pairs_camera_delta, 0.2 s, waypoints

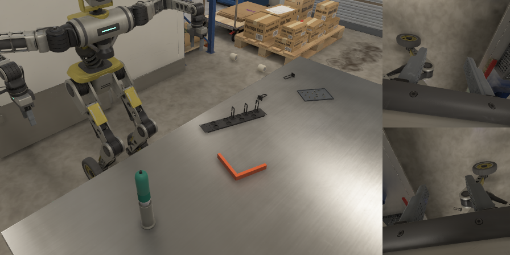R -647 -36 1248, 0 79 62, -70 -44 56, 60. L 31 -458 1778, 0 79 62, 70 44 -56, 60. Base. Camera 1590, 0 -78 -62

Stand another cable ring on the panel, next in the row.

R: position x=+0 y=+27 z=+21 rotation rx=+0.0 ry=-0.1 rz=+0.1 | L: position x=+0 y=+26 z=+21 rotation rx=+0.0 ry=+0.0 rz=-0.1 | base forward=+0 left=+0 turn_left=+0.0
